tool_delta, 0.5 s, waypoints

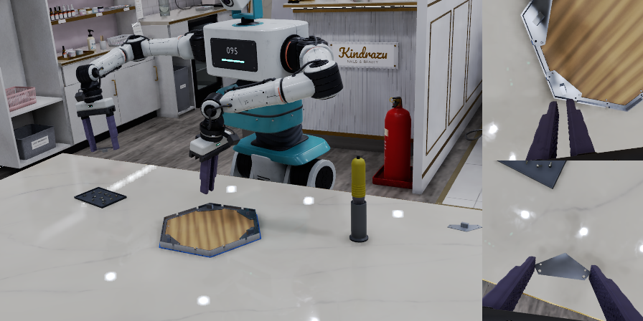R -523 624 1988, 10 99 -10, -92 13 37, 85. L -145 646 1601, -17 97 17, -60 4 -80, 14. Base. Camera 721, -2 34 94, 100 7 0

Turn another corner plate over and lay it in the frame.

R560344494563521510490 L484485452499445535512 B500500500
